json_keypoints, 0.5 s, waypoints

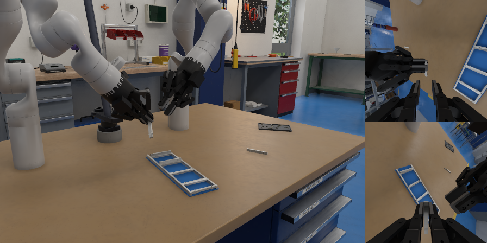R 411 -107 197, 0 71 -70, 67 52 53, 9. L 439 -47 227, 0 -71 -71, 0 71 -71, 24. Camera 1093 -584 408, -71 65 -26, 67 74 1
{"right": {"points": [410.9, -192.6, 281.8, 401.1, -114.9, 189.7, 420.4, -99.8, 204.9]}, "left": {"points": [439.0, 37.4, 312.1, 438.7, -31.7, 211.5, 438.8, -62.9, 242.6]}}

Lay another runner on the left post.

{"right": {"points": [421.3, -187.3, 286.9, 411.3, -104.6, 200.0, 430.2, -100.0, 204.5]}, "left": {"points": [438.8, 37.3, 311.9, 438.5, -31.9, 211.3, 438.6, -63.0, 242.4]}}
